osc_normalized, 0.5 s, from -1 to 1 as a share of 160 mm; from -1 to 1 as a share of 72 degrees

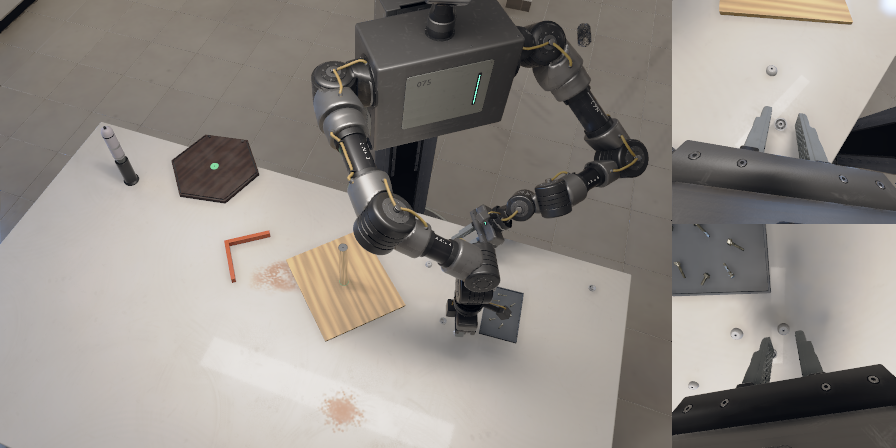R 554 -80 47, 0 0 -100, 93 -37 0, 30. L 322 16 36, -8 -70 -71, -99 12 -1, 32. Base. Camera 1056 -507 1402, -54 13 -83, 27 96 -3

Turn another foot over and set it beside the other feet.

[0.000, 0.000, 0.000, 0.000, 0.000, 0.000, 0.46, 0.009, -0.001, -0.067, 0.000, 0.000, 0.000, 0.49, 0.000, 0.000, 0.000]
